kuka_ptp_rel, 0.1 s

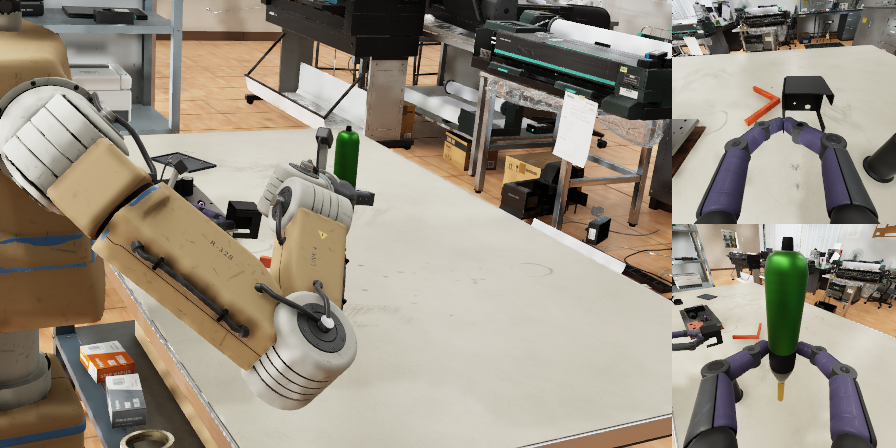R joints 46 35 -49 125 -29 -40 161, 474 -38 1048, 69 68 -25, 71 -71 1, 27, tips 0 -23 145, 0 20 146. L joints 19 49 -80 130 76 -43 101, 428 283 895, 94 1 -34, 0 -100 -2, 0, tips 0 5 145, 0 -5 145. Torso joints 482. Base. Camera -175 -1186 1457, 46 82 -33, 88 -46 8

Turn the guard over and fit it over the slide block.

R: GRIP(11.9)
L: PTP_REL {A1 -0.19, A2 -0.04, A3 -0.34, A4 -1.30, A5 -0.74, A6 0.74, A7 1.53}
